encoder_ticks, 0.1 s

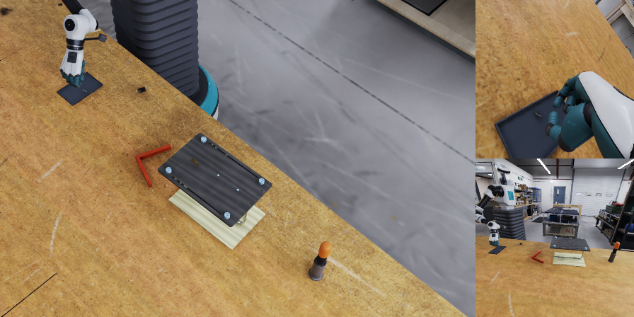R joints -29 40 102 -1 -51 69, 296 -481 47, 1 0 -100, 75 -67 1, 0, tips 18 36 106, 19 58 108, 6 43 74, -10 40 66, -22 39 59. Torso joints 436. Base. Camera 1842 -854 1703, -47 34 -81, 54 84 5
1713,2503,3213,2036,1469,2839,0,18,36,106,19,58,108,6,43,74,-10,40,66,-22,39,59,436,0,0,2048

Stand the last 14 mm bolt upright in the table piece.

1736,2466,3202,1997,1431,2874,0,18,35,106,19,58,108,6,44,74,-10,40,66,-21,39,60,436,0,0,2048
